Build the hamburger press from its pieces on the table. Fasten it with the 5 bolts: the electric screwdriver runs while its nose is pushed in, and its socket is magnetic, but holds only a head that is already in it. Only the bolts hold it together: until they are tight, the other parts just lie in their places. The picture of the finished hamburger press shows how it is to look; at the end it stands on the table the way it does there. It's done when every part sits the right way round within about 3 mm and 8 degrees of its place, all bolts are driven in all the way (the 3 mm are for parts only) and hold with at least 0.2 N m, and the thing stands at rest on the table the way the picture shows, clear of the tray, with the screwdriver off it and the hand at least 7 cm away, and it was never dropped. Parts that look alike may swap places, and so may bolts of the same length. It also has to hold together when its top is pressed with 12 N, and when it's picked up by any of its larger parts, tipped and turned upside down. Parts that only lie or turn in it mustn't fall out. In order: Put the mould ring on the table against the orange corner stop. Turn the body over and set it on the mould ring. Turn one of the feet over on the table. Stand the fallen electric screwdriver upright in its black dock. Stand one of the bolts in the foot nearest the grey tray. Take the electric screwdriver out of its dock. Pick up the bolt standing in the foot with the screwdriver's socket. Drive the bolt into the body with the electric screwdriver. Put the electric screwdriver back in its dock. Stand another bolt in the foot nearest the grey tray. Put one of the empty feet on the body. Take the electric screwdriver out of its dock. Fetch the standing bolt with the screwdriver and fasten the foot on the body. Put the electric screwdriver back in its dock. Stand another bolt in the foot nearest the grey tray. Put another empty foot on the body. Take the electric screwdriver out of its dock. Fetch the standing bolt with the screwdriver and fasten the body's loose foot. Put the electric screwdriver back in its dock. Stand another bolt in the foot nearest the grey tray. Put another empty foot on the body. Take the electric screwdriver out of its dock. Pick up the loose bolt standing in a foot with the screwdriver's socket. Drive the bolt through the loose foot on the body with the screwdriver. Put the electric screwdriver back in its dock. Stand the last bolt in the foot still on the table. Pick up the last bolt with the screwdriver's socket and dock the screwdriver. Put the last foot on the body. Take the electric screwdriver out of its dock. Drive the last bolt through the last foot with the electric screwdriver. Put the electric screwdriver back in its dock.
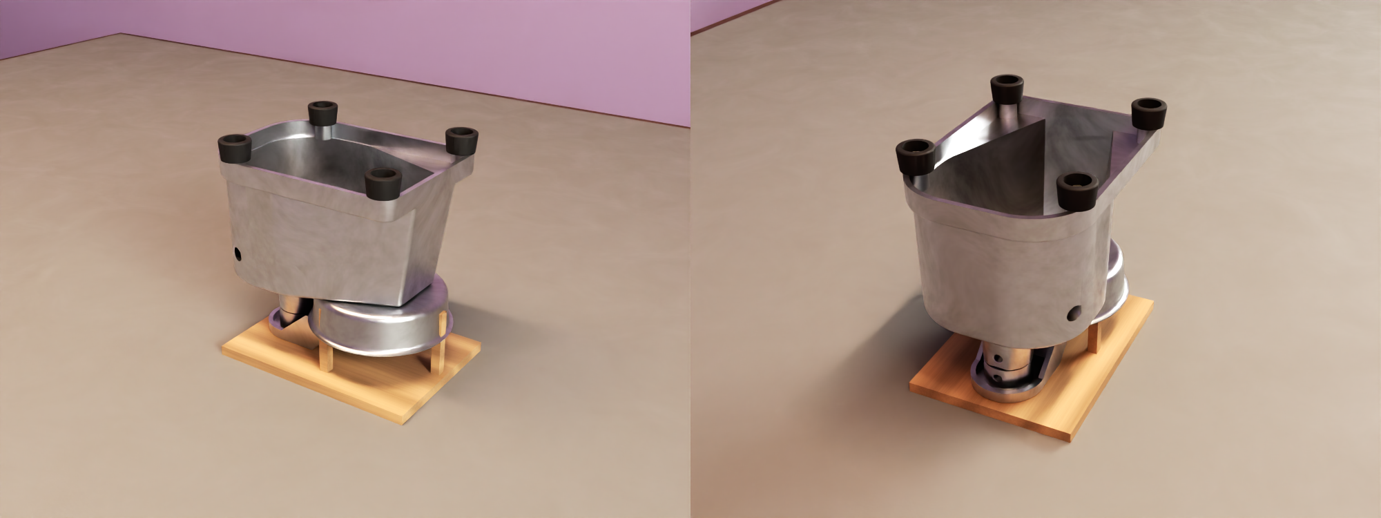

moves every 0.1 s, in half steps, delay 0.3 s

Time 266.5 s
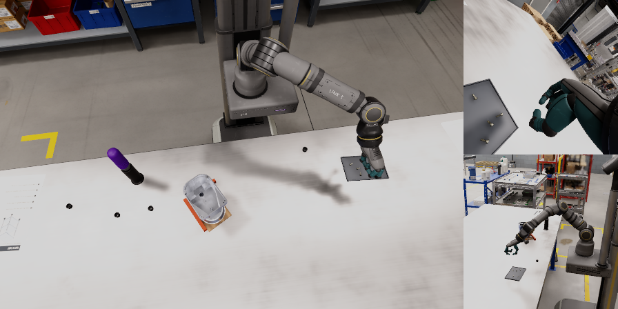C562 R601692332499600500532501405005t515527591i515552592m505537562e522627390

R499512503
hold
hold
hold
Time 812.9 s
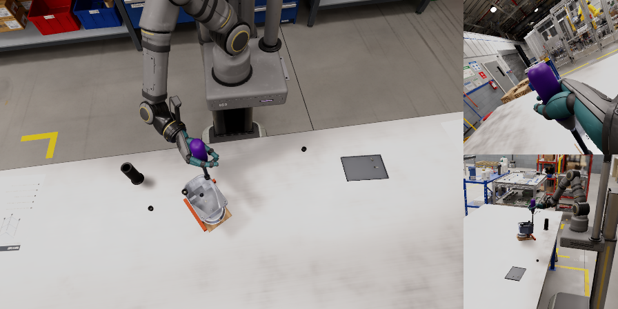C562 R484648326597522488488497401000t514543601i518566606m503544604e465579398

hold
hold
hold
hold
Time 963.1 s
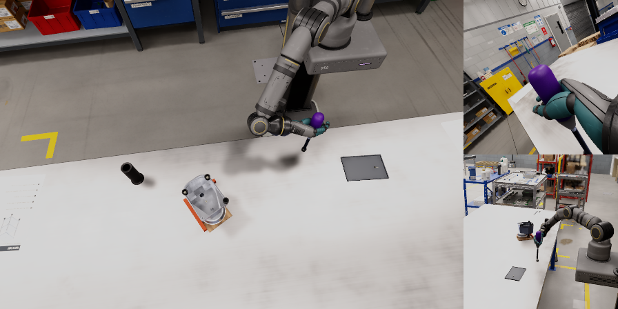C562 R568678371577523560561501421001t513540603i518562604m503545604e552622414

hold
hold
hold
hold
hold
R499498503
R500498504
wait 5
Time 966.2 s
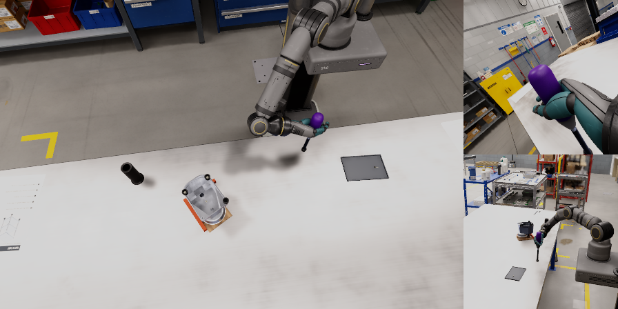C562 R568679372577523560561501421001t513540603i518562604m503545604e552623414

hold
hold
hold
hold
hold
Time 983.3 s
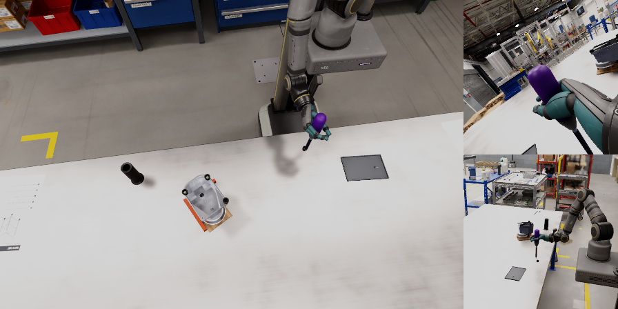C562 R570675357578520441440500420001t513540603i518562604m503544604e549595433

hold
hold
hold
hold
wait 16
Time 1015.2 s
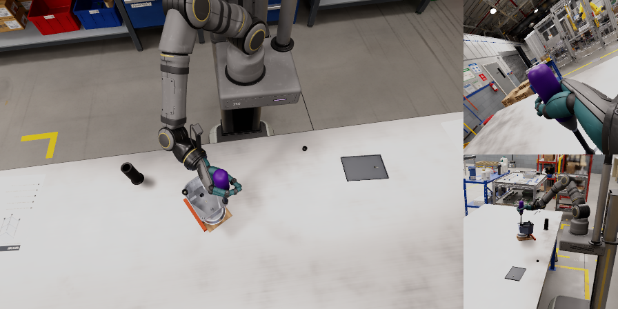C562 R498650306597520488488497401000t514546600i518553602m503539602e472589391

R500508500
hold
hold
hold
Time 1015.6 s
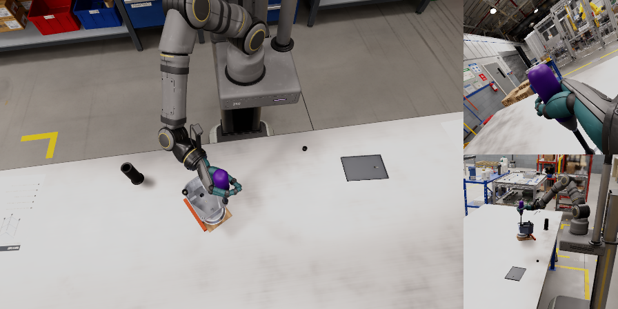C562 R498650306597520488488497401000t514546600i518553602m503539602e472589391

hold
Ri499488496
Rt502522487
hold
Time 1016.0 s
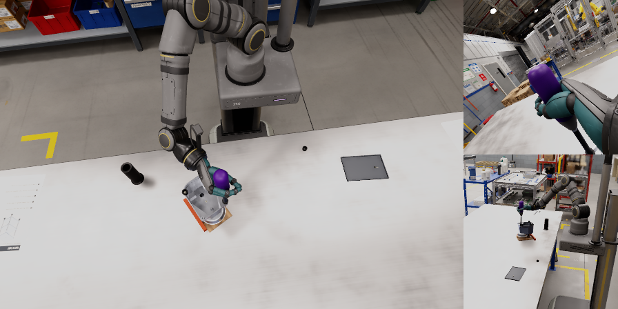C562 R498650306597520488488497401000t514546600i518553602m503539602e472589391

hold
Rt502522487
hold
Re505500493
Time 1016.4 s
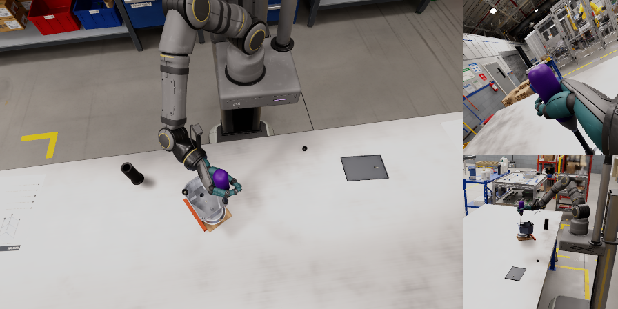C562 R498650306597520488489497401000t513546600i517553602m503539602e472589391

hold
R494506506499502494500
R486504512492502486500
R477504521485502481500
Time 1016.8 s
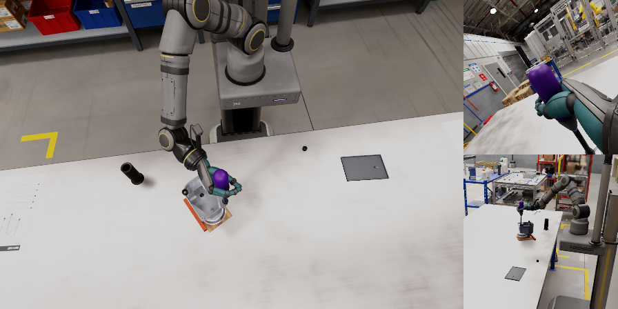C562 R498650306597520488488497401000t513546600i517553602m503539602e472589390

R471504527480500476500
R470506528482500476500t501522487
R469508526485500476500
R467510515492500477500t505528480i500489497m501493496
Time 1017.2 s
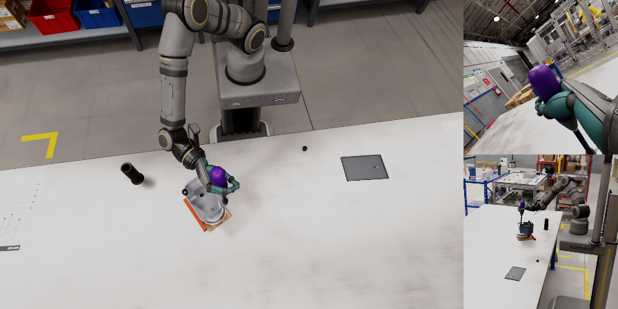C562 R497650308598513487488493401000t513546600i517553602m503539602e471590390

R466512500503500476500
R469510485514500476500
R471510475523500479500i499488496
R479510473525500487500
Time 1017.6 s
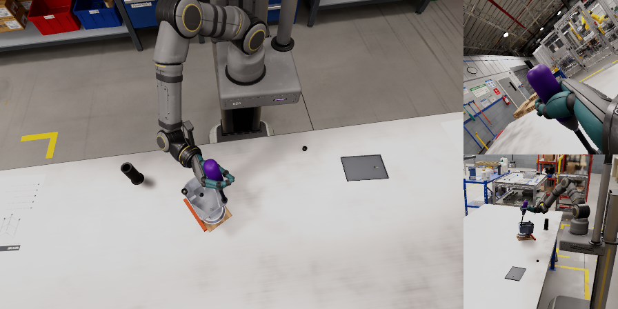C562 R494649311599502487488485402000t514546600i518553603m504539601e467594390

R482514476523500492500
R490514485515502499500
R500514496507502505500
R509512504499502510500
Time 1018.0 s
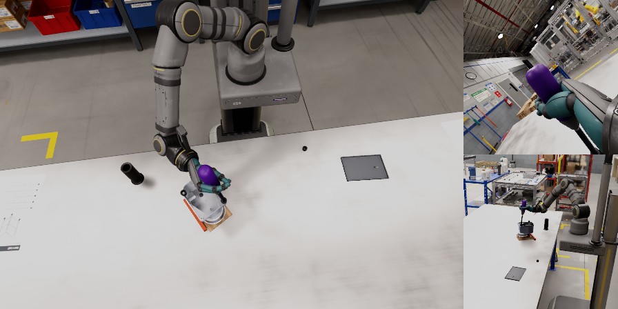C562 R492648308599495489488494401000t515547600i518554603m504539601e466596389

R513512511492502511500
R511510517486502508500
R505510522482502505500
R500510525480502502500
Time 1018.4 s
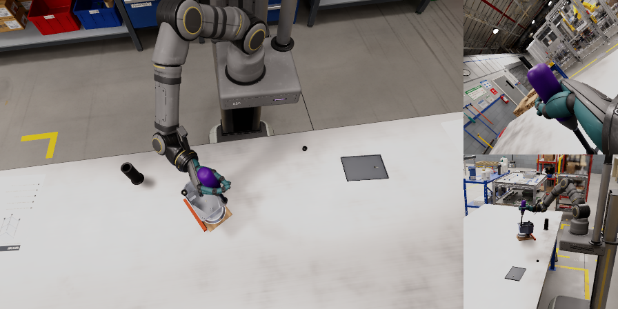C562 R492649307599500488488496401000t515547599i518554603m504539601e467595389

R495510528480502497500
R488510520487502493500
R481510508496502488500
R479510495508500485500t503526482
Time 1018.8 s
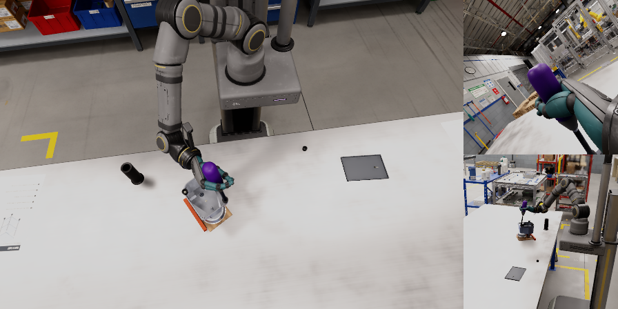C562 R494649310599502487487486402000t515547599i518554603m504538601e467594390

R477510487514500483500
R476510486515500485500
hold
hold
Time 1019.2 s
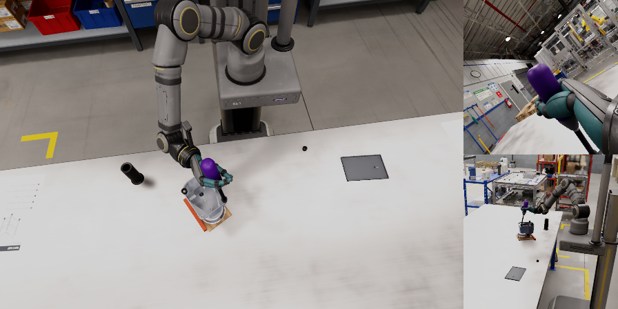C562 R493649311599498488487484402000t515547599i518554603m504539601e465596390

hold
hold
R487512500504502495500
hold
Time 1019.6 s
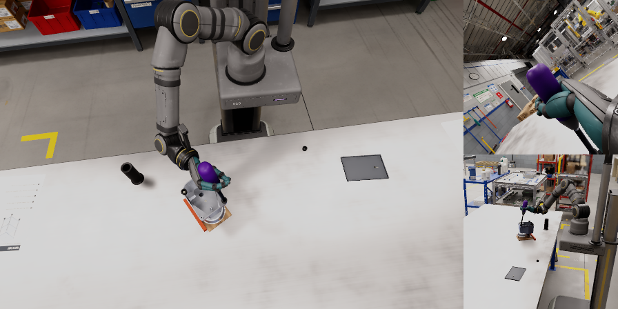C562 R492649310599495488488488401000t515547600i518554603m504539601e465597389

hold
R486510496506502494500
R483510486514500492500
R483510477519500492500
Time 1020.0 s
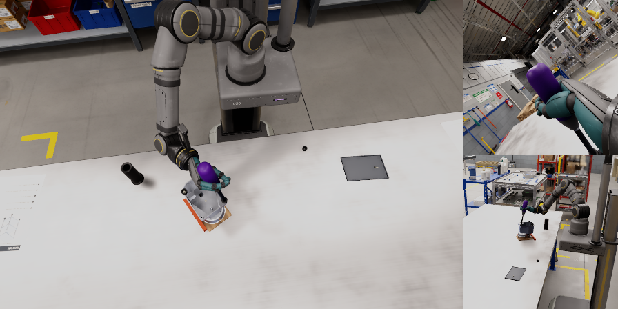C562 R491649310599495488487489401000t515547600i518554603m504539601e465597389

R487510475522500495500
R494510481518500499500
R504512491510500506500
R512512501500500509500
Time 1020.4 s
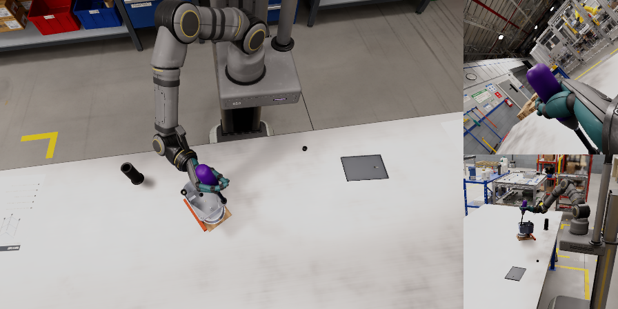C562 R490648308599494488488494401000t515547600i518554603m504539601e465597389

R515512510494502510500
R513512516489502508500
R507510521485502506500
R504508525481502503500
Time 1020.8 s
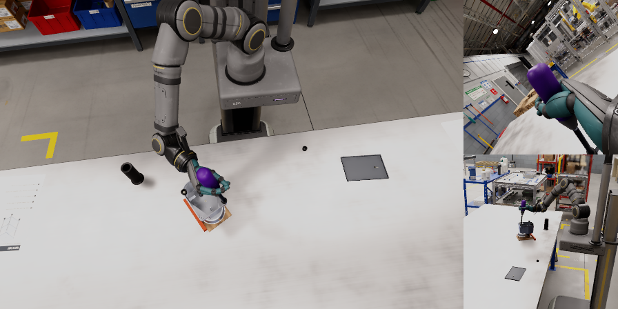C562 R492649307599500488488497401000t515547600i518554603m504539601e467595389

R498508526481502499500
R492508523485502492500
R482508512493502488500
R478508501503500485500
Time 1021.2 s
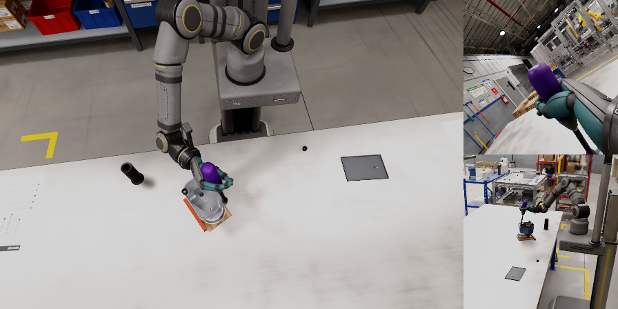C562 R494649310599502487487487402000t515547600i518554603m504539601e467594390

R475508488512500484500
R475508484516500487500
R479510486513500491500
Rt504526481
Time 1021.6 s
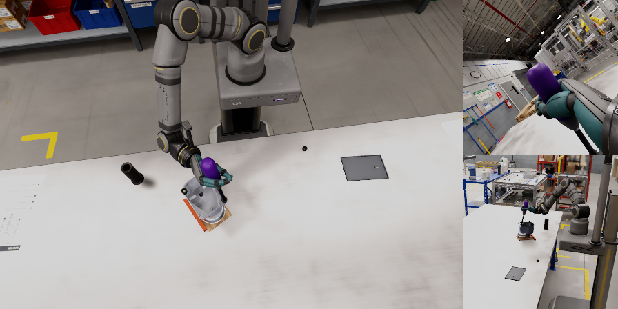C562 R493649312599498487487484402000t515547600i518554603m504539601e465596390

hold
hold
hold
Rt503526482
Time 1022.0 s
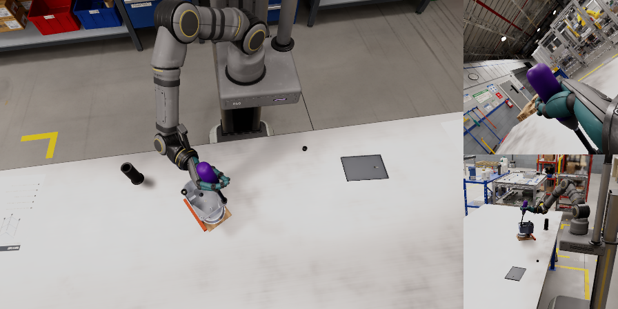C562 R491649310599495488487489401000t515547599i518554603m504539601e465597389

R488510499504502495500
R486508491511500494500
R486508483519500492500
R488506477522500495500
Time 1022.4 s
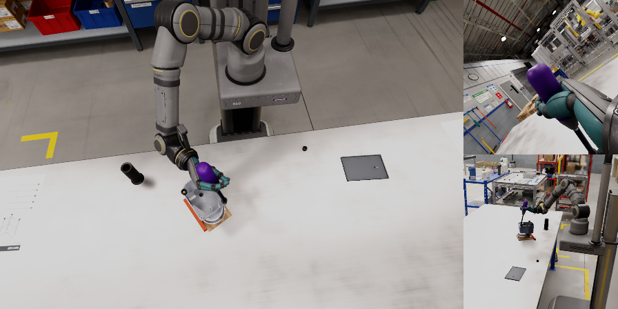C562 R491649310599495488487489401000t515547599i518554603m504539601e465597389

R494508476520500498500t504526481
R504510486512500505500
R512510496502500508500
R514510509494500510500
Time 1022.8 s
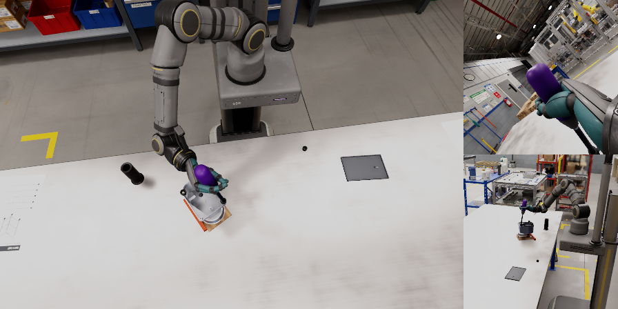C562 R490648308599495487487496401000t515547600i518554603m504539601e465597389

R511508517488502507500t503525482
R506508524482502505500
R503508530479502502500
R497510531476502497500
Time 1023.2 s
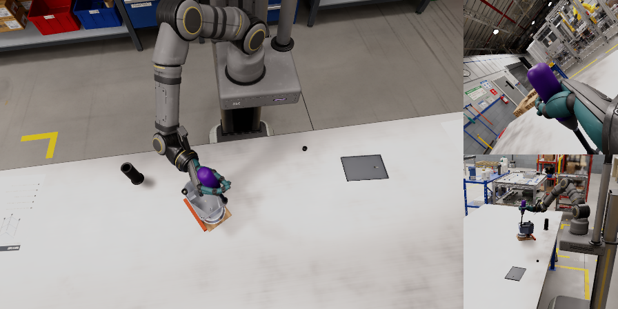C562 R492649307599500487487496401000t515548599i518554603m504539601e467595389

R490512528477502492500
R484510516486502487500
R479510502499500485500
R478508489511498483500
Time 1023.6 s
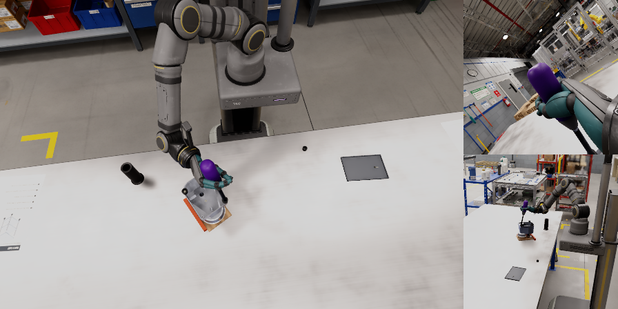C562 R493649311599499487487484402000t515548599i518554603m504539601e466595390

R476508481518498483500
R479508482
R483510489511502492500
hold
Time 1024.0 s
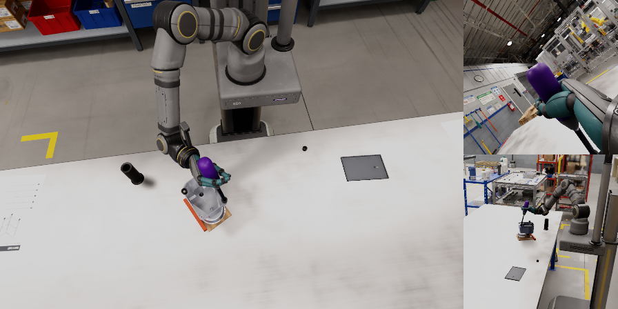C562 R491649312599493488487483402000t515548599i518554603m504538601e464598390

hold
hold
hold
R491512496
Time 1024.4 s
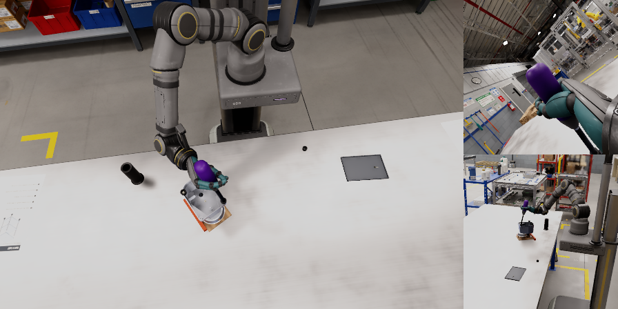C562 R490648310599491487486487402000t515548599i518554603m504539601e464598389

R487512489511498492500
R485512476520498491500
R487512471525496491500
R493512470525498496500
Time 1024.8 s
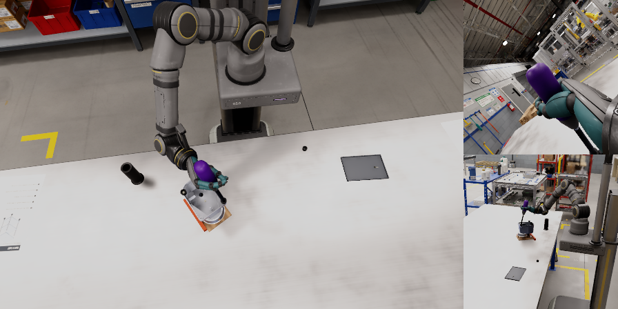C562 R490648310599491487486487402000t515548599i518554603m504539601e464598389

R501512481516498500500
R509512495507500508500
R516506512491500509500
R515506524482502510500
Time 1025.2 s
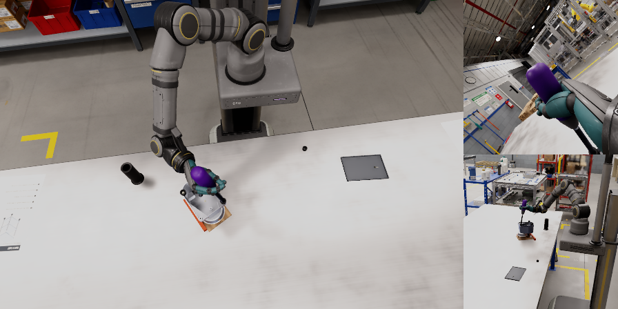C562 R489648307599491487487498401000t515548599i518554603m504538601e465598388

R511508533476504506500
R507510537472504504500
R500512538470504500500
R494514535472502495500
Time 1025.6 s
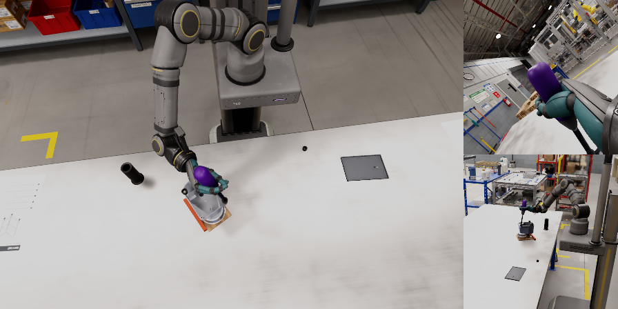C562 R490649308599495487487493401000t515548599i518554603m504538601e465597389

R486512521483500489500
R480510504498498483500
R479506486511496483500
R479504473522496481500
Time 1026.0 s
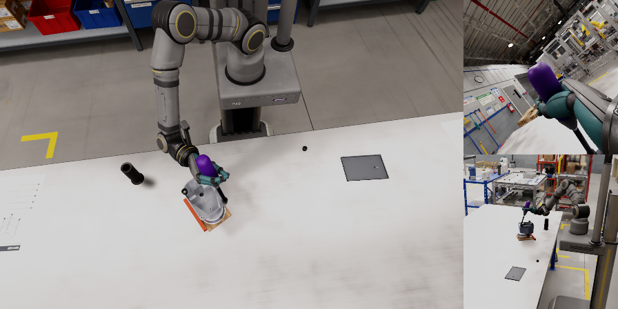C562 R490649314599493486485478404000t515548599i518554603m504538601e463598390

R484504475520496487500
hold
hold
hold
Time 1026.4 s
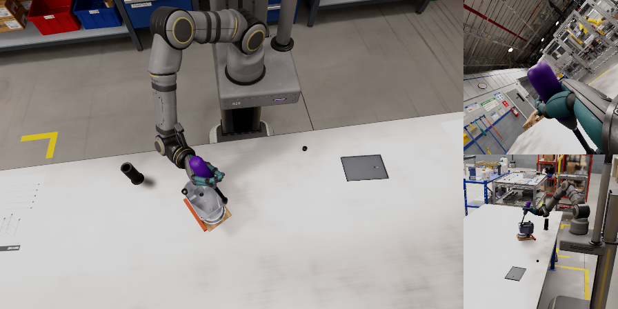C562 R487649313598485487485483403000t515548599i518554603m504538601e461601390

hold
hold
hold
R499506498
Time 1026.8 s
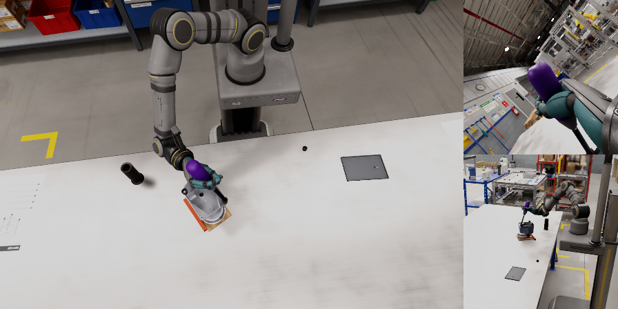C562 R486649311598483487485487402000t515548599i518554603m504538601e461602389

R496504500501500497500
R494502501500500496500
R492502502499500494500
R492500502499498494500
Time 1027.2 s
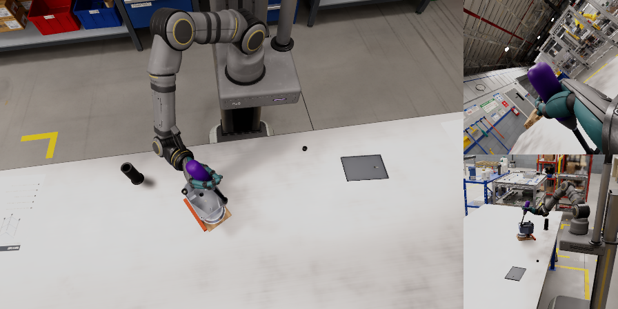C562 R486649311598483487485487402000t515548599i518554603m504538601e461602389

R494498501
R494496501500500496500
R495496503
R495494503
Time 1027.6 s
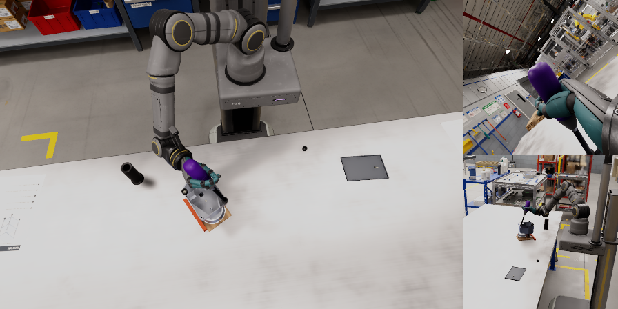C562 R485648312597480488485486402000t515548599i518554603m504538601e460603389

R496490502501500502500
R503484496502500508500
R511480494506500515500
R514482492507500517500
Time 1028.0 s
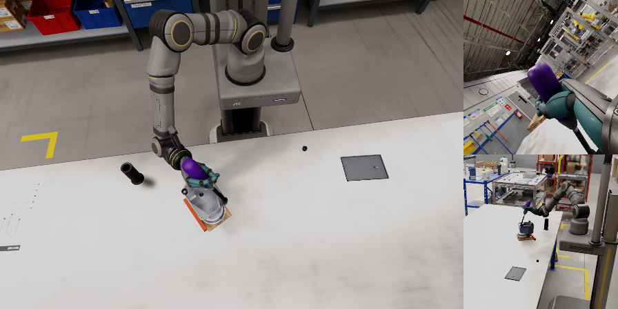C562 R484648312597477488484486402000t515548599i518554603m504538601e460603390

Rt504525482m500494497
R505494497504500507500
hold
hold
